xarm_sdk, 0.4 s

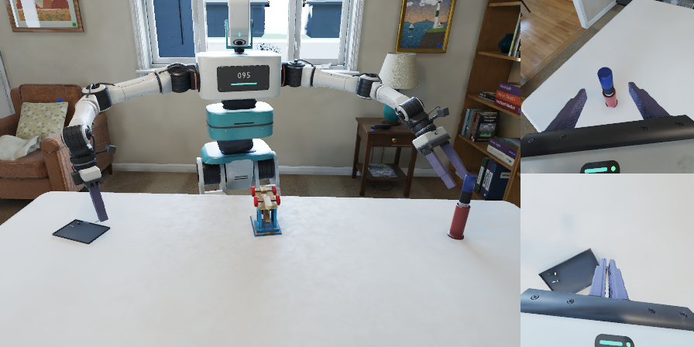R 464 -521 73, 10 12 -99, 92 37 14, 6. L 704 548 188, 63 33 -71, 46 -89 -1, 90. Base. Camera 1511 -280 642, -89 22 -40, 24 97 0
right.set_servo_cartesian([464.1, -520.9, 72.8, 172.0, -4.5, 112.7])
right.set_gripper_position(41)
left.set_servo_cartesian([703.5, 547.8, 188.4, -179.5, -45.0, 26.8])
left.set_gripper_position(599)
base.move(0.0, 0.0, 0.0)

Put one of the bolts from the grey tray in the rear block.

right.set_servo_cartesian([486.6, -426.5, 97.4, 160.8, -17.0, 102.3])
right.set_gripper_position(0)
left.set_servo_cartesian([703.5, 547.8, 188.3, -179.5, -45.0, 26.7])
base.move(0.1, -0.1, 0.0)
